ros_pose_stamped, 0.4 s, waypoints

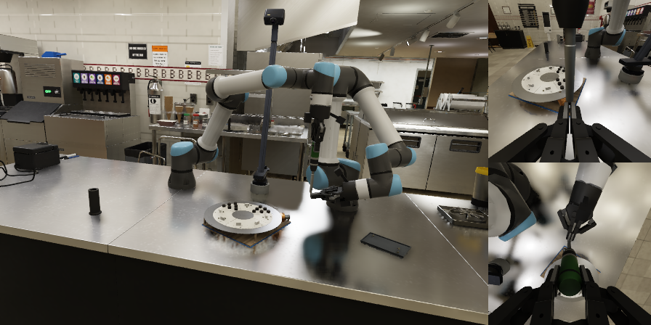R 343 258 336, 2 0 -100, 98 21 2, 30. L 347 283 137, -9 -95 -30, -100 10 0, 2. Camera 1476 230 532, -95 -21 -25, -23 97 5
right_pose: {position: {x: 0.3429, y: 0.2580, z: 0.3364}, orientation: {x: 0.630, y: 0.777, z: 0.005, w: 0.009}}
right_gripper: {position: 0.0298}
left_pose: {position: {x: 0.3470, y: 0.2829, z: 0.1375}, orientation: {x: 0.541, y: -0.597, z: 0.399, w: 0.438}}
left_gripper: {position: 0.0018}

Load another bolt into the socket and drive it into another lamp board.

right_pose: {position: {x: 0.3454, y: 0.2579, z: 0.3364}, orientation: {x: 0.636, y: 0.771, z: 0.004, w: 0.007}}
right_gripper: {position: 0.0000}
left_pose: {position: {x: 0.3467, y: 0.2832, z: 0.1376}, orientation: {x: 0.541, y: -0.596, z: 0.400, w: 0.439}}
left_gripper: {position: 0.0000}
